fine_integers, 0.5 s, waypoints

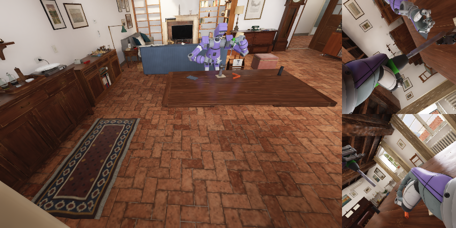R 539 10 946, -1 100 -8, 98 2 18, 0, tips 18 41 106, 19 53 107, 7 45 63, -10 43 57. L 614 100 1165, 96 -25 -9, 25 96 8, 0, tips 14 -39 123, 18 -47 124, 7 -40 76, -10 -39 73. Base. Camera 2657 -526 1571, -80 -9 -59, -7 100 -5
53861,1026,94562,-11662,-14110,-12904,0,1811,4094,10568,1897,5345,10719,664,4452,6326,-985,4312,5661,61388,9951,116536,2727,16450,-1301,0,1416,-3901,12299,1759,-4690,12426,669,-4010,7578,-962,-3877,7310,0,0,0

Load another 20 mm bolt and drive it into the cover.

57523,-3162,95185,-12780,-10553,-14444,18,1826,4368,10435,1996,4975,10508,661,4456,6322,-984,4320,5663,62698,-1190,119459,2727,16516,-1303,0,2287,-6425,11186,2248,-2116,11030,695,-4087,7086,-969,-4053,6600,-14,13,0
